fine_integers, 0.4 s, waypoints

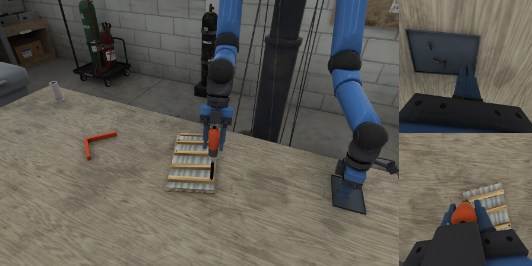R 654 -45 176, 35 8 -93, 29 -96 3, 39. L 545 360 43, 0 1 -100, 100 -2 0, 2. Base. Camera 1239 183 665, -74 -35 -58, -43 90 1
65426,-4481,17577,-30303,-4533,-5743,3863,54473,35950,4324,-22406,-21906,-35,157,0,0,0

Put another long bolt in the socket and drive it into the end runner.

65445,-4479,16941,-30270,-4515,-5751,115,54550,35954,4271,-22407,-21895,-22,47,-3,14,2
